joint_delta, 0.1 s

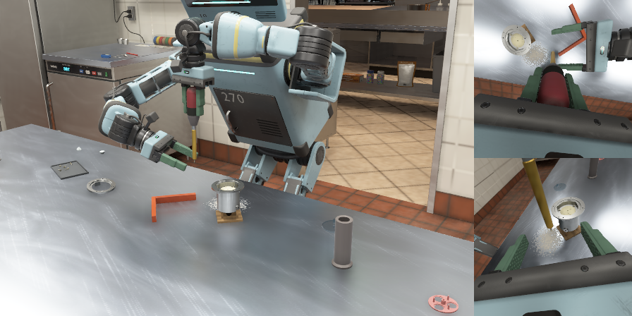R joints 98 19 -78 77 -48 60 -76, 495 81 146, -36 84 -40, 92 40 1, 88. L joints 140 30 -91 100 109 -94 71, 482 104 293, 2 -4 -100, 0 -100 4, 36. Torso joints 378. Base. Camera 1447 1013 630, -74 -58 -34, -61 79 -3

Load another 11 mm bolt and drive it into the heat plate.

R525397482387485537489514 L494565490532488505466490 B500500500
